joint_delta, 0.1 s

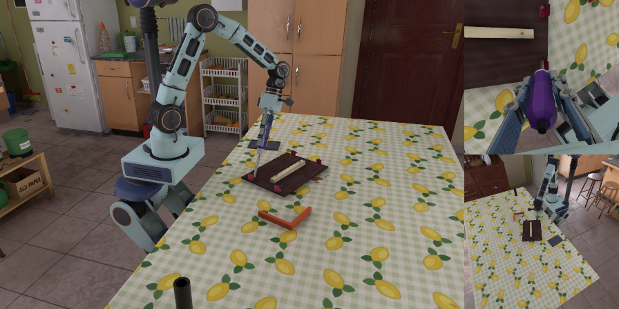R joints -51 22 -13 109 -10 69 51, 346 179 156, -11 -40 -91, -12 -90 41, 28. Torso joints 278. Base. Camera 677 -1083 726, -31 85 -43, 94 33 -3

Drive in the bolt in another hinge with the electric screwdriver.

R460504451500517498483473 B500500500
